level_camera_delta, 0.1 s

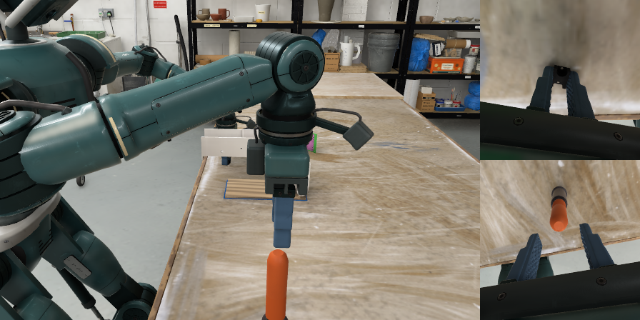R 54 284 454, 0 100 0, -5 0 -100, 50. L -46 547 1293, 0 100 -1, -29 -1 -96, 18. Base. Camera 560, 0 39 92, 100 0 0

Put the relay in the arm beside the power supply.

R500500500 L500497500500500500482 B500500500
